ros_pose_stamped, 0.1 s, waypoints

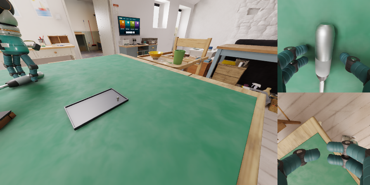R 403 -405 162, 0 0 -100, -99 -11 0, 10, tips 0 -14 130, 12 13 131, -12 13 131. L 546 457 22, -17 4 -98, -25 -97 0, 56, tips 0 37 145, 12 -36 146, -12 -36 147. Base. Camera 186 -1 176, 84 -1 -54, -1 -100 0
right_pose: {position: {x: 0.4027, y: -0.4051, z: 0.1622}, orientation: {x: -0.745, y: 0.667, z: -0.002, w: 0.001}}
right_gripper: {position: 0.0101}
right_thumb: {thumb_x: 0.0000, thumb_y: -0.0144, thumb_z: 0.1296}
right_index: {index_x: 0.0115, index_y: 0.0127, index_z: 0.1309}
right_middle: {middle_x: -0.0115, middle_y: 0.0128, middle_z: 0.1306}
left_pose: {position: {x: 0.5460, y: 0.4566, z: 0.0220}, orientation: {x: -0.989, y: 0.123, z: 0.087, w: 0.011}}
left_gripper: {position: 0.0557}
left_thumb: {thumb_x: 0.0000, thumb_y: 0.0370, thumb_z: 0.1452}
left_index: {index_x: 0.0115, index_y: -0.0360, index_z: 0.1463}
left_middle: {middle_x: -0.0115, middle_y: -0.0356, middle_z: 0.1467}
base: {forward: 0.0000, left: 0.0000, turn_left: 0.000}

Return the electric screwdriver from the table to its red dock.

right_pose: {position: {x: 0.4027, y: -0.4051, z: 0.1622}, orientation: {x: -0.744, y: 0.668, z: 0.001, w: -0.003}}
right_gripper: {position: 0.0111}
right_thumb: {thumb_x: 0.0000, thumb_y: -0.0161, thumb_z: 0.1298}
right_index: {index_x: 0.0115, index_y: 0.0121, index_z: 0.1312}
right_middle: {middle_x: -0.0115, middle_y: 0.0131, middle_z: 0.1308}
left_pose: {position: {x: 0.5460, y: 0.4556, z: 0.0180}, orientation: {x: -0.988, y: 0.123, z: 0.087, w: 0.012}}
left_gripper: {position: 0.0552}
left_thumb: {thumb_x: 0.0000, thumb_y: 0.0373, thumb_z: 0.1452}
left_index: {index_x: 0.0115, index_y: -0.0363, index_z: 0.1463}
left_middle: {middle_x: -0.0115, middle_y: -0.0358, middle_z: 0.1467}
base: {forward: 0.0002, left: 0.0000, turn_left: 0.000}
